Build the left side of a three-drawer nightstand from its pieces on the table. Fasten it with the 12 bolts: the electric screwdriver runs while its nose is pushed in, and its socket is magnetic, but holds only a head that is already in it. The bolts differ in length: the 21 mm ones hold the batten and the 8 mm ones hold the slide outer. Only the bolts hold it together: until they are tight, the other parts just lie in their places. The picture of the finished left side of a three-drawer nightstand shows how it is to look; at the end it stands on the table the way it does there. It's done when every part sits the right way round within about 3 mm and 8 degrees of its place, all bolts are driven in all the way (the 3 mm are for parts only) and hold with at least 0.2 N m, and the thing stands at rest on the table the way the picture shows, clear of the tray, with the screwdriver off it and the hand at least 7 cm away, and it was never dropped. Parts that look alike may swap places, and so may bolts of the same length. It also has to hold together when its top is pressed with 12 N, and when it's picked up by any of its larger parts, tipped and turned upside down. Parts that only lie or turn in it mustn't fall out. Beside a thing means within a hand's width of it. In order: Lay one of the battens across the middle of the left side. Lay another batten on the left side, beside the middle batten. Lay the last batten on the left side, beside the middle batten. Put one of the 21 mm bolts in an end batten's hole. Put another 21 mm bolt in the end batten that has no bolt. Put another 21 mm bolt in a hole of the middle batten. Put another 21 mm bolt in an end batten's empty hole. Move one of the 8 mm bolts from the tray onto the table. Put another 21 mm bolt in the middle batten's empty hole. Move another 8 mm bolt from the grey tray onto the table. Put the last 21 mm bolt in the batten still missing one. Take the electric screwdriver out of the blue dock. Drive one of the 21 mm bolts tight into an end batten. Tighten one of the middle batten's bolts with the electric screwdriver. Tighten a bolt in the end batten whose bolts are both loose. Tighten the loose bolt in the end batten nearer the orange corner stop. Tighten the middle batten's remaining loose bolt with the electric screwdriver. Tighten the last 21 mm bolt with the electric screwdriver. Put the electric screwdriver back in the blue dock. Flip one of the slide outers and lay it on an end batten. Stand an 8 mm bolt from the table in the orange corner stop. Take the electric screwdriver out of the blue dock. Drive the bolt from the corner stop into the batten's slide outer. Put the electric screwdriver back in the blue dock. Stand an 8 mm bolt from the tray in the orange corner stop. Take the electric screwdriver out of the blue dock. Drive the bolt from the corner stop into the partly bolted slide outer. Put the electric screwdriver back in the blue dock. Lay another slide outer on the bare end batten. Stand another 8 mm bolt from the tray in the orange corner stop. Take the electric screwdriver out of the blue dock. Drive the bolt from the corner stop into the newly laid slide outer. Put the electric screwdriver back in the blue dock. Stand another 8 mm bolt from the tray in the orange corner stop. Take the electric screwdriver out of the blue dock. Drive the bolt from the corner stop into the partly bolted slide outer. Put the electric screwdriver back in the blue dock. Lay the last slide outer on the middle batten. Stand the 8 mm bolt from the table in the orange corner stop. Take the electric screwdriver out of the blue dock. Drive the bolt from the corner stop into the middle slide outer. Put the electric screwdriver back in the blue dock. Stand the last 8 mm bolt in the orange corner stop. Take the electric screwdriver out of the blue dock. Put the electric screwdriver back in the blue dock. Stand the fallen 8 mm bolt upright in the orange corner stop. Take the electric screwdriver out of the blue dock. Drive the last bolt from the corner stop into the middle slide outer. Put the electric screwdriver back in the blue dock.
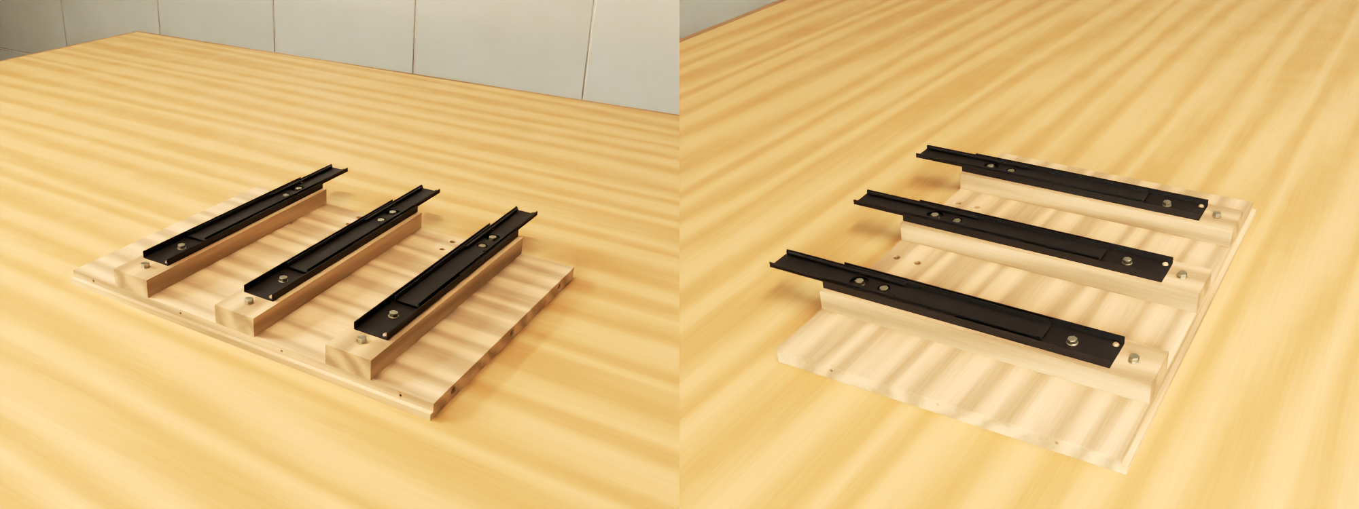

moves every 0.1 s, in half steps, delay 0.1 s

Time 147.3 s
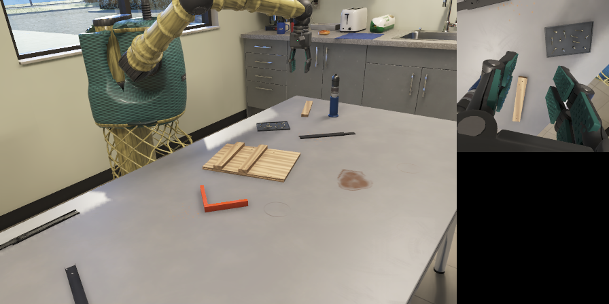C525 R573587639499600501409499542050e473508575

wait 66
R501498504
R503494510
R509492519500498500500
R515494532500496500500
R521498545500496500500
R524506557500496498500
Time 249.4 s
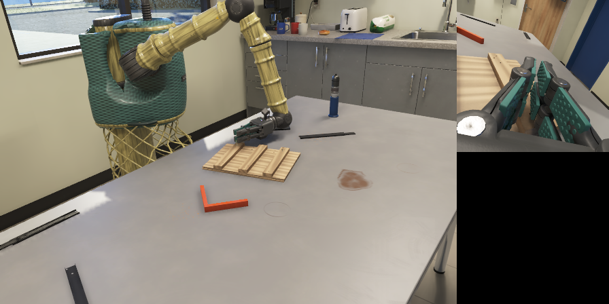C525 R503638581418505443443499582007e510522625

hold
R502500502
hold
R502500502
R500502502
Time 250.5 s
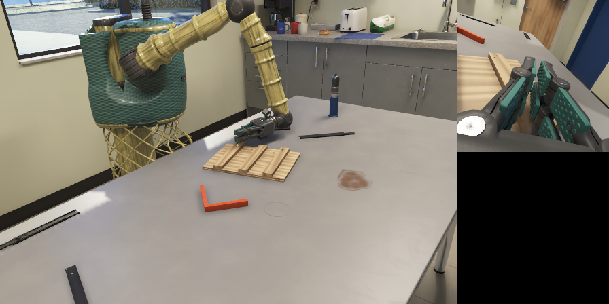C525 R503638582418505443443499582007e511522626

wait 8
R500498502
hold
R500500502
R500502500
R500504500
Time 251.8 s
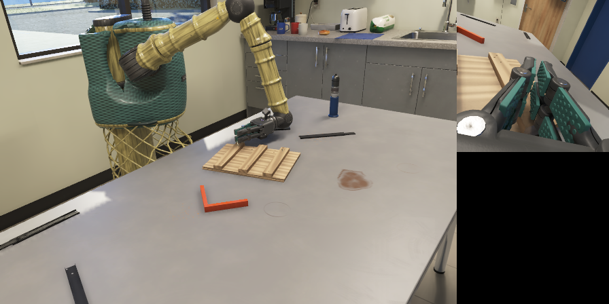C525 R503638582418505443443499582007e511522626

R498506500
R500500500
hold
hold
hold
hold
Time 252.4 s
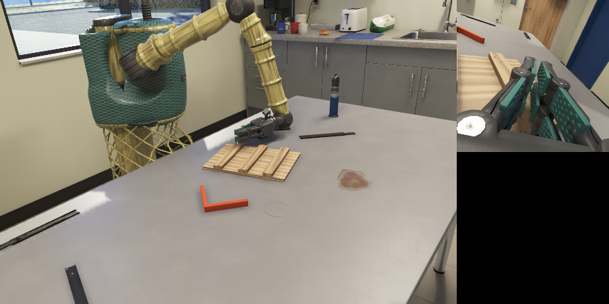C525 R503638582418505443443500582007e511522626

hold
hold
hold
hold
R498500500
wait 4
R498500500
hold
hold
R498502500
R498504502
R500500500
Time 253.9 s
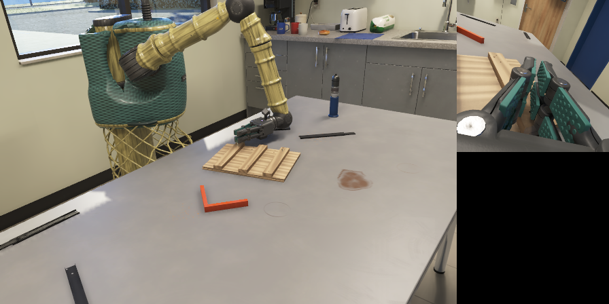C525 R503638582418505443443500582006e511522626

R500500500
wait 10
R500502500
R500506500
R500500500
hold
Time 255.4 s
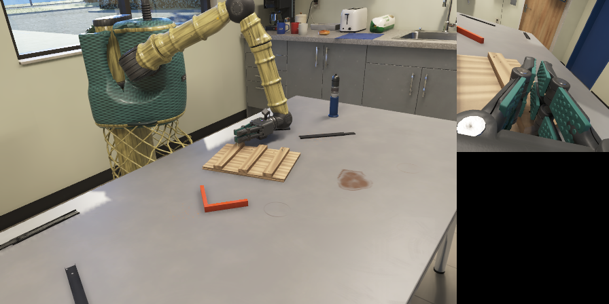C525 R503638582418504443443500582006e511523626

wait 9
R498500500
hold
R498502502
R498506502
R500500500
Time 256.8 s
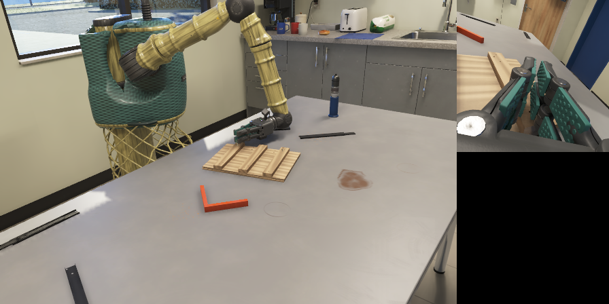C525 R503638582418505443443500582006e511522626

hold
hold
hold
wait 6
R500498502
R500496502
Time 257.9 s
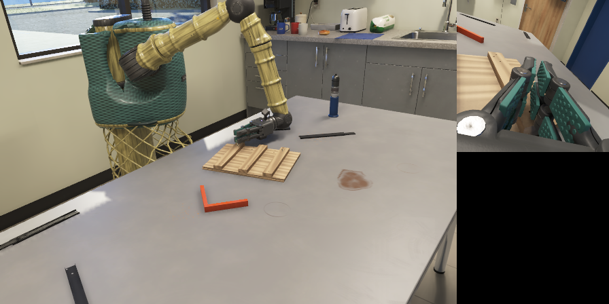C525 R503638582418505443443499582006e511522626

R500496500
R500494500
R498488500
R498482500
R498482498
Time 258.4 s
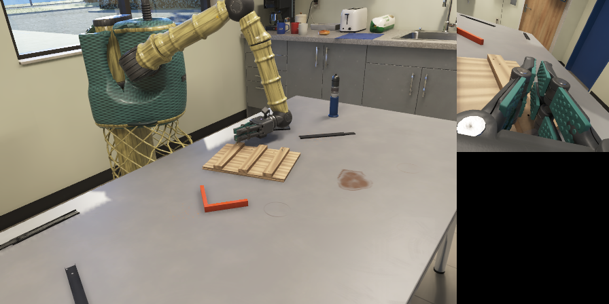C525 R502636582418505443443499582006e510520627

R500488498
R500494500
hold
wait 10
R500498500
R500494500502500498500
